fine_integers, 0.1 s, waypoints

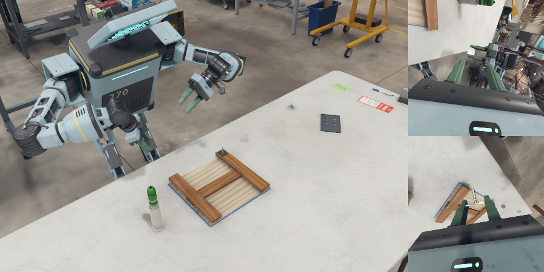R 426 -104 213, 0 43 -90, -80 54 26, 37. L 461 68 332, 0 -86 -51, 0 -51 86, 50. Base. Camera 1515 -615 1122, -65 47 -60, 61 79 -4
42587,-10434,21281,-12872,25798,5885,3731,46061,6772,33236,21059,-15,27,4976,0,0,0

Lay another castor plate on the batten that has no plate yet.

43168,-8467,22637,-6849,28189,8040,10,46037,6837,33202,21221,-11,-10,4976,-34,-36,-1
